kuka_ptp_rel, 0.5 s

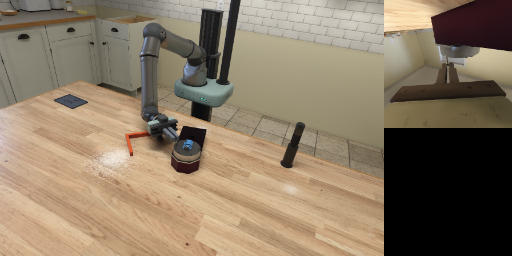R joints 12 61 25 95 112 63 15, 688 249 105, 50 86 6, -87 50 1, 6. Torso joints 430. Base. Camera 1331 615 617, -77 -36 -53, -47 88 8

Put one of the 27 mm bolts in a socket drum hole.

PTP_REL {A1 -0.19, A2 0.44, A3 -0.22, A4 -0.24, A5 -0.11, A6 -0.46, A7 0.16}
GRIP(0.0)
